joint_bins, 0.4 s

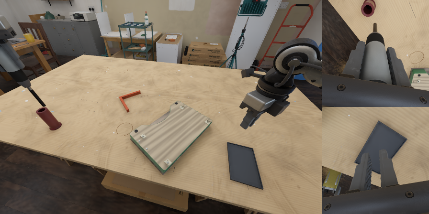R joints 82 59 -73 114 -90 100 24, 400 -250 159, 0 0 -100, 51 -86 0, 14. L joints 113 63 -89 64 -89 113 36, 457 489 301, 0 0 -100, 57 -82 0, 32. Torso joints 340. Base. Head 4 42. Camera 123 6 460, 74 5 -67, 7 -100 0

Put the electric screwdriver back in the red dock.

128 128 128 128 128 128 128 31 125 109 124 69 114 120 118 0 128 128 128 128 128 128
